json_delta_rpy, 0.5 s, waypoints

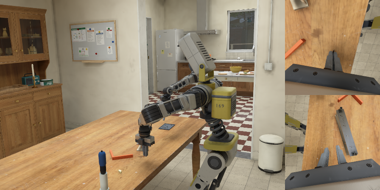R 402 -104 928, 4 47 -88, 95 24 18, 23. L 327 274 815, 4 -9 -99, -99 12 -5, 2. Base. Camera -454 1612 1481, 50 -85 -19, -87 -50 -4

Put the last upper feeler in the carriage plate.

{"right": {"position": {"x": -2.0, "y": 33.5, "z": 15.0}, "rotation": {"roll": -6.1, "pitch": 30.1, "yaw": -35.7}}, "left": {"position": {"x": 20.4, "y": -115.2, "z": 40.0}, "rotation": {"roll": -17.4, "pitch": -2.1, "yaw": 14.8}, "grip": 0.00}, "base": {"forward": 0.0, "left": -0.1, "turn_left": 0.0}}
